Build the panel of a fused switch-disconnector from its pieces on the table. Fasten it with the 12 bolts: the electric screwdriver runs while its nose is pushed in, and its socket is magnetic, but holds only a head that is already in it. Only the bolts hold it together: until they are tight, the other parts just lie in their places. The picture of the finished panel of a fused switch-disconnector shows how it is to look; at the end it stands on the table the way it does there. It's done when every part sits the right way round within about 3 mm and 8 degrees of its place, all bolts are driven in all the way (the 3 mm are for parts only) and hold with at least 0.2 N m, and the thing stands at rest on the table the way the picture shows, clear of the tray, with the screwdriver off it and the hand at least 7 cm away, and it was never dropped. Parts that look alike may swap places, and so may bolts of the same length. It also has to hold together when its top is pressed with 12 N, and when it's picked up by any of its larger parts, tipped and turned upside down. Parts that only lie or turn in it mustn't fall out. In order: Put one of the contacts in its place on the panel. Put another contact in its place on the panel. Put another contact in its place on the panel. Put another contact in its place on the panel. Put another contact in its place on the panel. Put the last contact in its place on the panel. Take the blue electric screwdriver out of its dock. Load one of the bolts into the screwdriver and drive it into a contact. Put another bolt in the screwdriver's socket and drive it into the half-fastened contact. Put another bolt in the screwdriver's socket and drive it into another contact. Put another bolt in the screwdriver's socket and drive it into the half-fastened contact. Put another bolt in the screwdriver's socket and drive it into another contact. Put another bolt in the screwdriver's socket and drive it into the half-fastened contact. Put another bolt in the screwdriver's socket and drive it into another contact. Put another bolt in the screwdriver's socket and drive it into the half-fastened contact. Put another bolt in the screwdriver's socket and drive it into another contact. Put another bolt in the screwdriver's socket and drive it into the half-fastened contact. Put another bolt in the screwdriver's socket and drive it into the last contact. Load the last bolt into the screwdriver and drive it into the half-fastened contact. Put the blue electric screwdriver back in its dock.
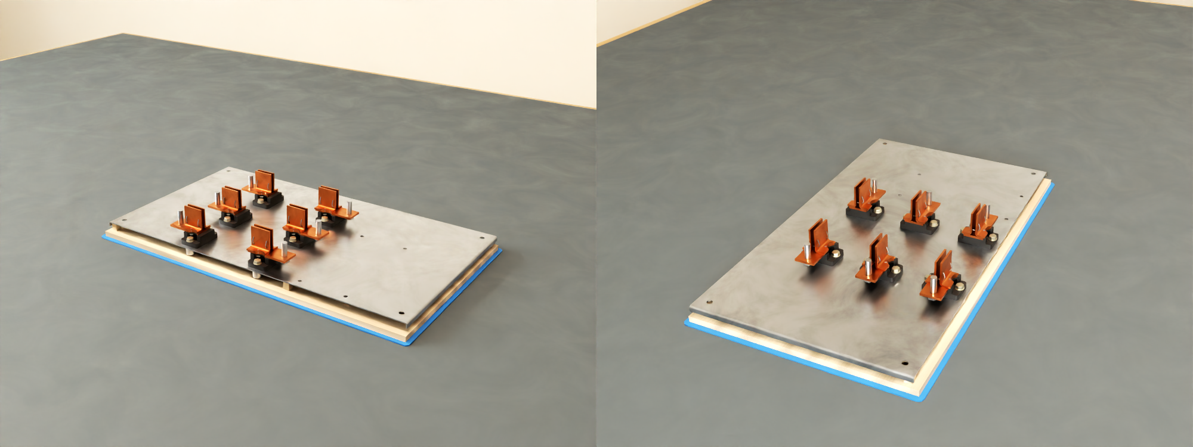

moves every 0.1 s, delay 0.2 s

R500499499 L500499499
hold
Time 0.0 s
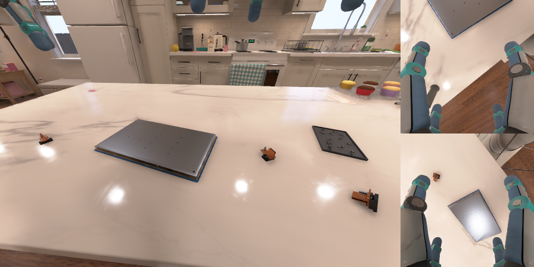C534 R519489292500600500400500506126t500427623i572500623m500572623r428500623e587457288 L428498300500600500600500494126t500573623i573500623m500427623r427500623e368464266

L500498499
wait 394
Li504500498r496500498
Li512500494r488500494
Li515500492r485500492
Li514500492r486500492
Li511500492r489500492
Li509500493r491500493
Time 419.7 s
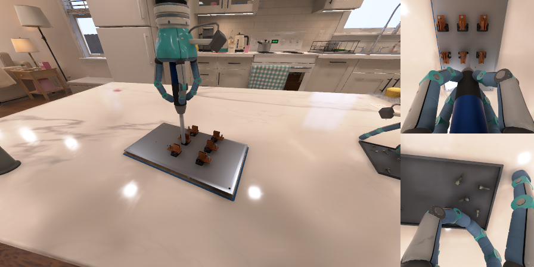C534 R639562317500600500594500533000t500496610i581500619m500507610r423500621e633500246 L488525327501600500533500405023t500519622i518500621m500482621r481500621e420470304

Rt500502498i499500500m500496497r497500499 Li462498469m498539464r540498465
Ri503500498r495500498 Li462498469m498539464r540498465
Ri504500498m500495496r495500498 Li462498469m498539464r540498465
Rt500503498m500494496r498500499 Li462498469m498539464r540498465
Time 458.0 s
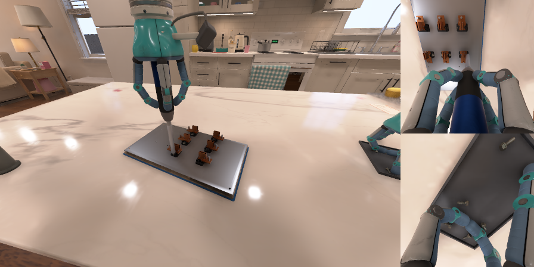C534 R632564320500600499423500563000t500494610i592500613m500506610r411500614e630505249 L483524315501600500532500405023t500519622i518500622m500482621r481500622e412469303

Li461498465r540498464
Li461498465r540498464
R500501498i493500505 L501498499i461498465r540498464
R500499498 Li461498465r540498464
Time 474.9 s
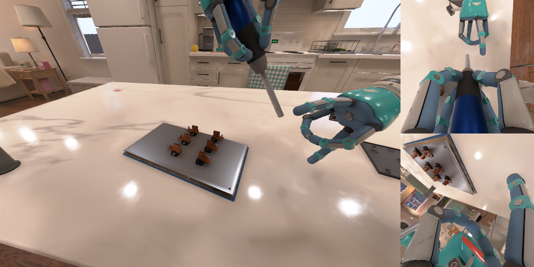C534 R552537302419558490513501401000t500495610i575500622m500506610r424500622e616527241 L524501314557580482555447436023t500519622i518500622m500482622r481500622e426475304

L503502490500500500500
L501500495
L500499497
hold
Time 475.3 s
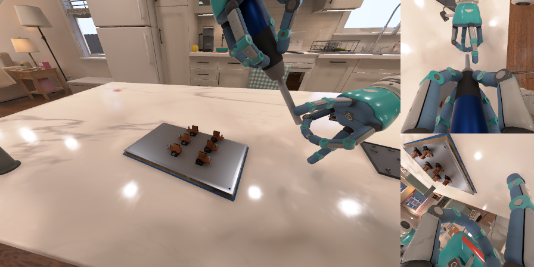C534 R552537302419558490513501401000t500495610i575500622m500506610r424500622e616527241 L526503309558579483555445437023t500519622i518500622m500482622r481500622e426476304

L500498498
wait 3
L500497499m500539466
hold
hold
Rt500503498 Lr540499466
Lr540499466
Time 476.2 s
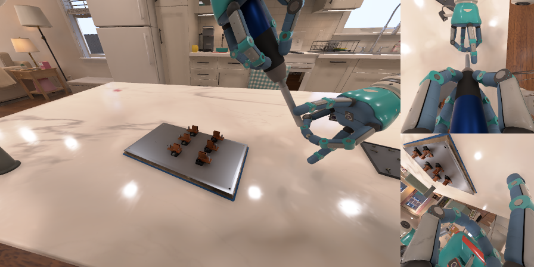C534 R552537302419558490513501401000t500495610i575500622m500505610r424500622e616527241 L527503309558579483555445437023t500519622i518500622m500482622r481500622e427476304

Li461499465r540499466
Li461499465r540499466
Li461499465r540499466
Li461499465r540499466
Li461499465r540499466
Li461499465r540499466
Li461499465r540499466
Li461499465r540499466
Li461499465r540499466
Li461499465r540499466
Li461499465r540499466
Li461499465r540499466
Li461499465r540499466
Li461499465r540499466
Li461499465r540499466
Li461499465r540499466
Li461499465r540499466
Li461499465r540499466
Li461499466r540499466
Li461499466r540499466
Li461499466r540499466
Li461499465r540499466
Li461499465r540499466
Li461499466r540499466
Lt500473482i461499466r540499466
L502500499498498500500i461499465r540499466
L506504498496495501500i461499465r540499466
L508506498495493502500i461499466r540499466
L508505498495493502500i461499466r540499466
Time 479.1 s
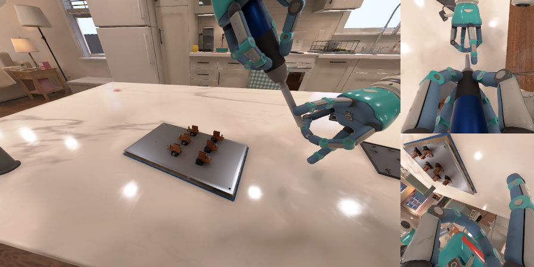C534 R552537302419558490513501401000t500495610i575500622m500505610r424500622e616527241 L528505308558579482559444442023t500519622i518500622m500482622r481500622e428477304

L506503499495493501500i461499465r540499466
L504502499495493501500i461499465r540499466
L502500499495493501500i461499466r540499466
L502499499495493502500i461499466r540499466
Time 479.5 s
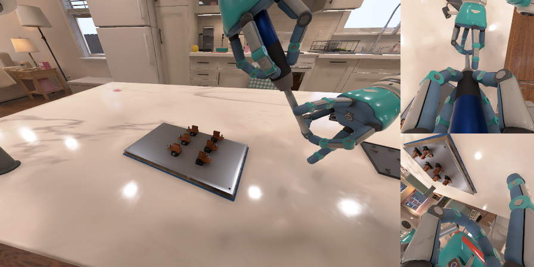C534 R552537302419558490513501401000t500495610i575500622m500505610r424500622e616527241 L531507308558579482565441451023t500519622i518500622m500482622r481500622e430478304

L501499499497494501500i461499466r540499466
L501499499i461499465r540499466
L500499499i461499465r540499466
L500499498i461499466r540499466
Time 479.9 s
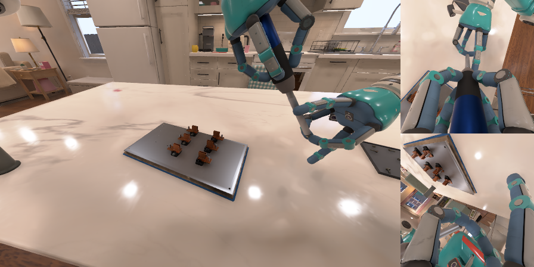C534 R552537302419558490513501401000t500495610i575500622m500505610r424500622e616527241 L531508308559579483569440460023t500519622i518500622m500482622r481500622e430478304

Li461499466r540499466
L500498498i461499465r540499466
Li461499465r540499466
L501498497i461499465r540498466
Li461498465r540498466
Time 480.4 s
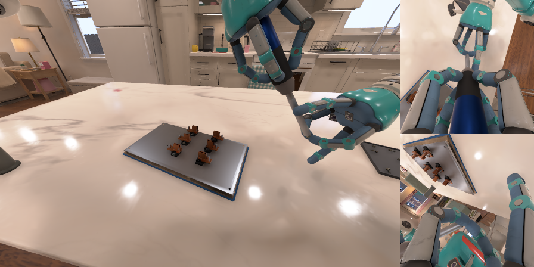C534 R552537302419558490513501401000t500495610i575500622m500505610r424500622e616527241 L532508308559579483569440460023t500519622i518500622m500482622r481500622e430478304

L500498497i461498465r540498466
L500497498500500500500i461498465r540498466
Li461498465r540498466
L500498499501502500500i461498465m500539465r540498466
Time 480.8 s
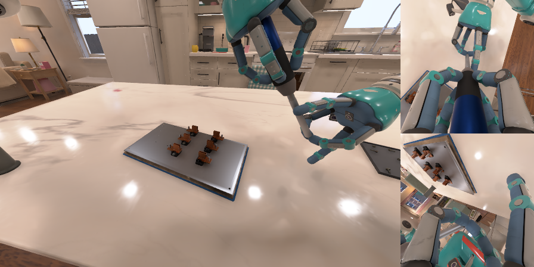C534 R552537302419558490513501401000t500495610i575500622m500506610r424500622e616527241 L532508307559579483569440460023t500519622i518500622m500482622r481500622e430478304

L500499499503505499500i461498465r540498466
Rm500492493 L500499500500502500500i461498465r540498465
L500498500494493501500i461498465r540498465
L501498499496495501500i461498465r540498465
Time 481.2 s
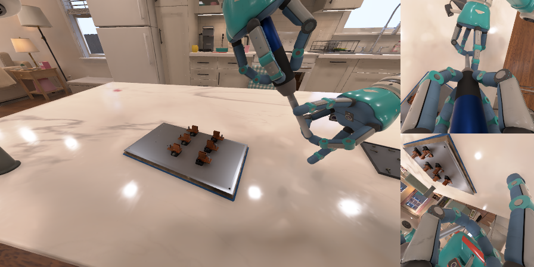C534 R552537302419558490513501401000t500495610i575500622m500506610r424500622e616527241 L532508307558579482568441456023t500519622i518500622m500482622r481500622e431478304

L501498499504505499500i461498465r540498465
L501498499509512497500i461498465r540498465
L500499499511515497500i461498465r540498465
R499497499 L500499499511515497500i461498465r540498465
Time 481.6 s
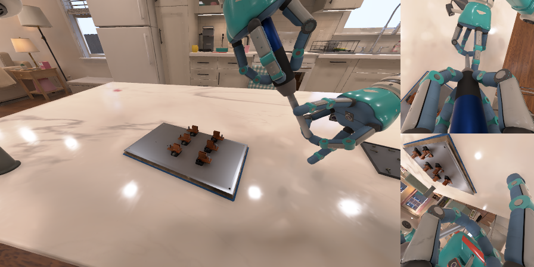C534 R552537302419558490512501401000t500495610i575500622m500506610r424500622e616527241 L532508308558579482566441453023t500519622i518500622m500482622r481500622e431478304

L500498500511515497500i461498465r540498465
L500498500508511497500i461498465r540498465
Li461498465r540498465
L500498499501501500500i461498465r540498465
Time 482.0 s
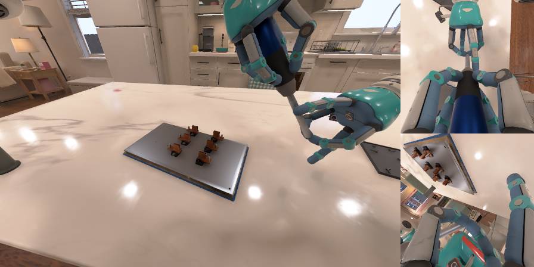C534 R552536302419558490512501401000t500495610i575500622m500506610r424500622e616527241 L532508308558579482551447432023t500519622i518500622m500482622r481500622e431479304

Li461498465r540498465
Li461498465r540498465
Li461498465r540498465
Li461498465r540498465
Li461498465r540498465
Li461498465r540498465
Li461498465r540498465
Li461498465r540498465
Li461498465r540498465
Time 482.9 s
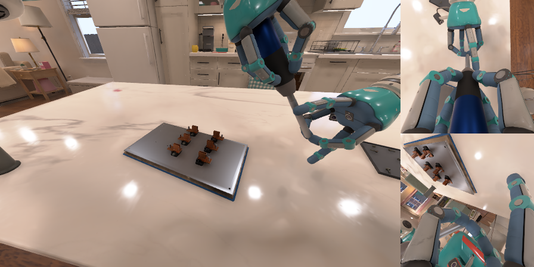C534 R552536302419558490512501401000t500495610i575500622m500506610r424500622e616527241 L532508308558579482550447431023t500519622i518500622m500482622r481500622e431479304

Li461498465r540498465
Li461498465r540498465
Li461498465r540498465
Li461498465r540498465
Rm500492494 Li461498465r540498465
Rt500502499m500496497 Li461498465r540498465
Rt500499500m500501500 Li461498465r540498465
Rt500498500m500502500 Li461498465r540498465
Rt500497500m500503500 Li461498465r540498465
Rt500496500m500504500 Lt500473483i461498465r540498465
Rt500493500i507500497m500506500r493500497 Li461498465r540498465
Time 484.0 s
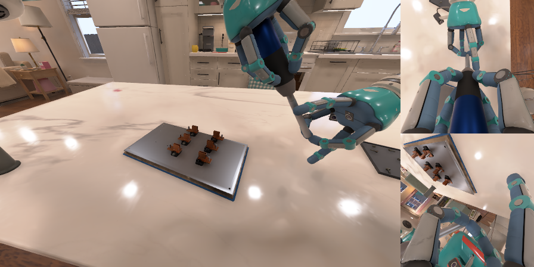C534 R552536302419558490513501401000t500493610i575500622m500507611r424500622e616527241 L532509308558579482550448431023t500519622i518500622m500482622r481500622e431479304

Rt500493500i512500494r487500493 Li461498465r540498465
R500499499i512500493r487500492 Li461498465r540498465
R500499499t500499501i508500494r490500493 Li461498465r540498465
Ri504500497r491500493 Li461498465r540498465
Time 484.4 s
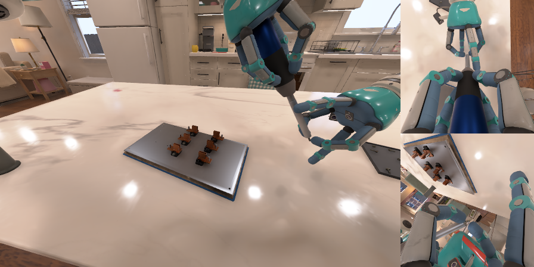C534 R552536302419558490513501401013t500486610i584500618m500512611r416500618e616527241 L532509308558579482550448431023t500519622i518500622m500482622r481500622e431479304

Ri510500492 Li461498465r540498465
Rr495500496 Li461498465r540498465
R502497499i507500494 Li461498465r540498465
R504495499t500501500i503500497 L499497499i461498465r540498465
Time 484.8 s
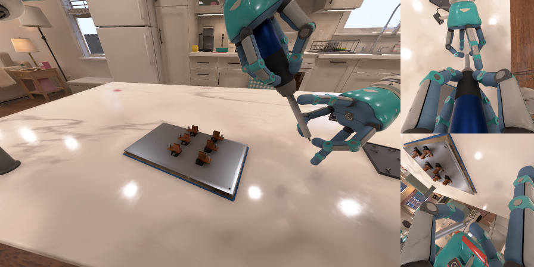C534 R552537302419558490513501401014t500486611i593500611m500513611r405500610e616527241 L532509308558579482550448431023t500519622i518500622m500482622r481500622e431479304

R510491498t500501499m500499499 L497494500i461498465r540498465
R517487497t500503498i499500501m500496498r502500502 L495491501i461498465r540498465
R524487498499500498500t500505497i495500504m500492496r505500504 L491488506i461498465r540498465
R529490500499501496500t500505497m500493496r505500504 L486485513501501501500i461498465r540498465
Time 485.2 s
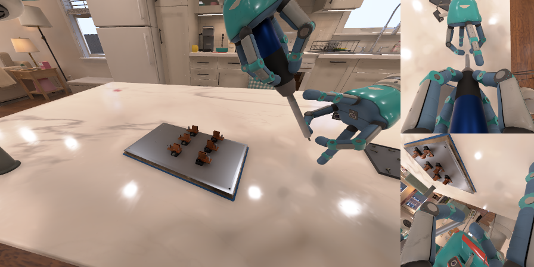C534 R556534302419558490512501401011t500487611i596500609m500512610r404500609e618526240 L531507308558579482551448431023t500519622i518500622m500482622r481500622e430478304

R535495505498503493500t500504498i495500504m500494497r505500504 L479486518503502504500i461498465r540498465
R541501508497504489500t500503499i495500504r505500504 L473491517505504507500i461498465r540498465
R544505511496505485500i495500504r505500504 L467499513507507511500i461498465r540498465
R545507512495507481500t500502500i494500504m500498500r506500504 L459504509510510515500i461498465r540498465
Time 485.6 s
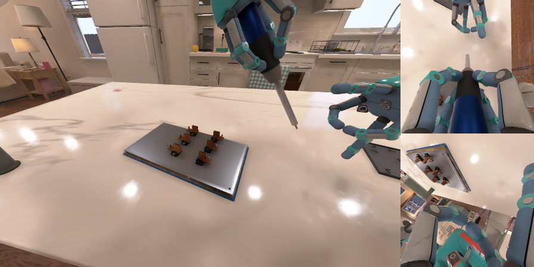C534 R569532303423564491510497400000t500492608i591500613m500505606r409500613e624519240 L524503314555582484551452429023t500519622i518500622m500482622r481500622e426474304

R544507512495509479500t500497503i508500494m500505504r493500494e517472506 L455507506511512518500i461498465r540498465
R542506512496510478500i508500494m500505504r493500494 L454508504511513520500i461498465r540498465
R543506512496511476500i508500494m500504504r491500493e513473506 L456508503510513520500i461498465r540498465
R544507512497512475500t500499501i504500496m500502502r495500496 L459509502508512518500i461498465r540498465
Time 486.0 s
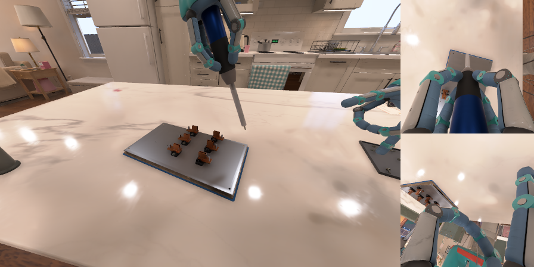C534 R591537309446584494494489401003t500491610i592500612m500508609r409500613e631508242 L503507319528595491546478414023t500519622i518500622m500482622r481500622e420467304

R544506512499512476500 L465510502506510516500i461498465r540498465
R542505512500512477500 L472513502505508513500i461498465r540498465
R543506512500512479500i502500498 L482513501503506508500i461498465r540498465
R544508512501511481500i502500498 L491512500501503504500i461498465r540498465
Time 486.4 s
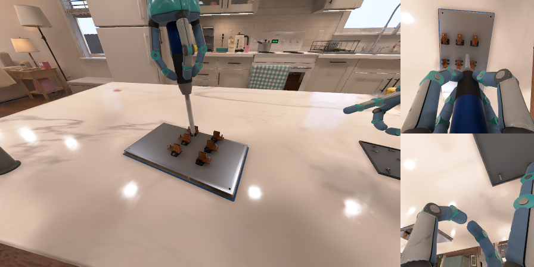C534 R610541315478597497473491404006t500490611i593500611m500509611r404500608e634500245 L488513321505600498535497406023t500519622i518500622m500482622r481500622e416464303

R543509512501507486500i502500498 L497509499i461498465r540498465
R543511512501504491500 L500504499i461498465r540498465
R536512510501502496500i502500498 L500501499i461498465r540498465
R526513506i504500496 Li461498465r540498465
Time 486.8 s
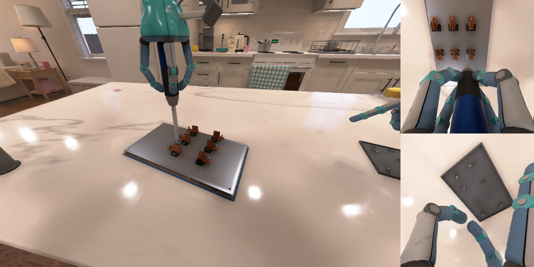C534 R628545320497600499461498408006t500490611i592500612m500509611r404500608e634497248 L485518321501600499533499405023t500519622i518500622m500482622r481500622e415466303

R516511504 L500498499i461498465r540498465
R508509501 Li461498465r540498465
R503505500 Li460498465r540498465
Li460498465r540498465
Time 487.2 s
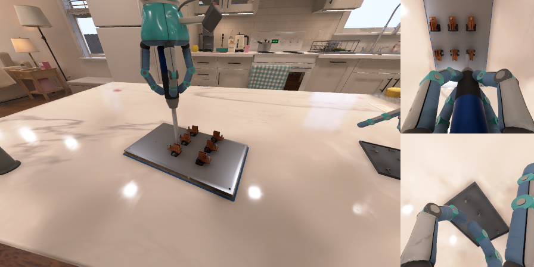C534 R638551323499600500460499408006t500490611i592500612m500509611r404500608e633497250 L485518321501600499533499406023t500519622i518500622m500482622r481500622e415467303

Li461498465m501539465r540498465
Li461498465m501539465r540498465
Li461498465m501539465r540498465
Li461498465m501539465r540498465
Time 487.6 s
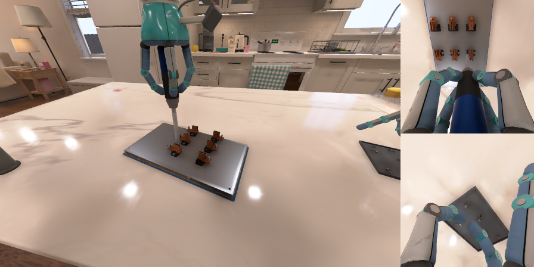C534 R638552323500600500460500408006t500490611i592500612m500509611r404500608e633498250 L485518321501600499533499406023t500519622i518500622m500482622r481500622e415467303

Li460498465m501539465r540498465
L500498499i460498465m501539465r540498465
Li461498465m501539465r540498465
Li461498465m501539465r540498465
Li460498465m501539465r540498465
Li460498465m501539465r540498465
Li460498465m501539465r540498465
Li460498465m501539465r540498465
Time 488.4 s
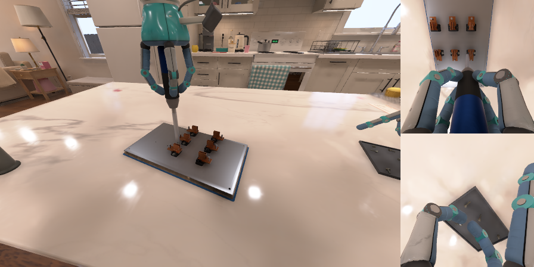C534 R638552323500600500460500408006t500490611i592500612m500509611r404500608e633498250 L485518321501600499533499406023t500519622i518500622m500482622r481500622e415467303

Li460498465r540498465
Li460498465r540498465
Li460498465r540498465
Lt500474483i460498465r540498465
Li460498465r540498465
Li460498464r540498465
Li460498464r540498465
Li461498464r540498465
Li461498464r540498465
Li461498465r540498465
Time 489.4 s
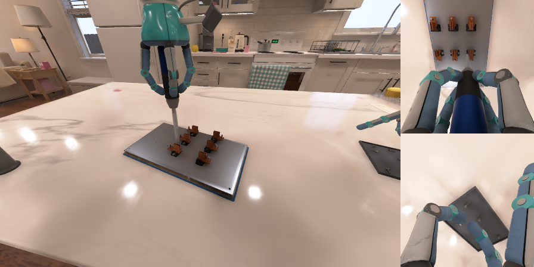C534 R638552323500600500460500408006t500490611i592500612m500509611r404500608e633498250 L485518321501600499533499406023t500519622i518500622m500482622r481500622e415467303

Li461498465m501539464r540498465
Li460498465m501539464r540498465
Li460498465r540498465
Li460498465r540498465
Li460498465r540498465
Li460498465r540498465
Li460498465r540498465
Li460498465r540498465
Li460498465r540498465
Li460498465r540498465
Li460498465r540498465
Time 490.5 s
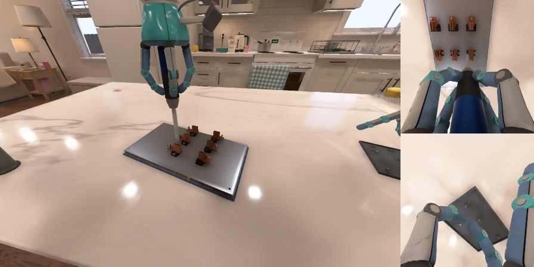C534 R638552323500600500460500408006t500490611i592500612m500509611r404500608e633498250 L485518321501600499533499406023t500519622i518500622m500482622r481500622e415467303

Li460498465r540498465
Li460498465r540498465
Li460498465r540498465
Li460498465r540498465
Li460498465r540498465
Li460498465r540498465
Li460498465r540498465
Li460498465r540498465
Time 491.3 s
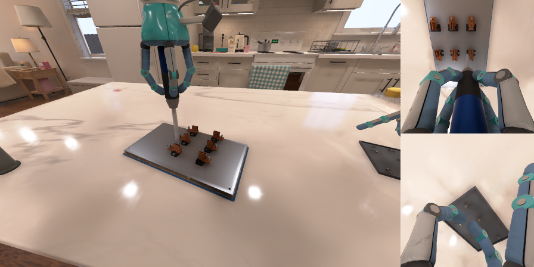C534 R638552323500600500460500408006t500490611i592500612m500509611r404500608e633498250 L485518321501600499533499406023t500519622i518500622m500482622r481500622e415467303

Li460498465r540498465
Li460498465r540498465
Li460498465r540498465
Li460498465r540498465
Li460498465r540498465
Lt500474484i460498465r540498465
Li460498465r540498465
Li460498465r540498465
Li460498465r540498465
Li460498465r540498465
Li460498465r540497465
Li460498465r540497465
Li460498465r540497465
Li460498465r540497465
L500499499i460498465r540497465
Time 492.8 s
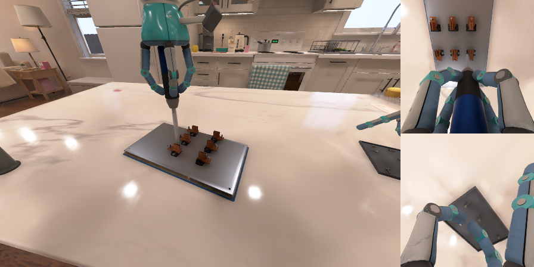C534 R638552323500600500460500408006t500490611i592500612m500509611r404500608e633498250 L485518321501600499533499406023t500519622i518500622m500482622r481500622e415467303

L500502499i460498465r540497465
L500504500i460498465r540497465
L500504500i460498465r540497465
L500503499i460498465r540497465
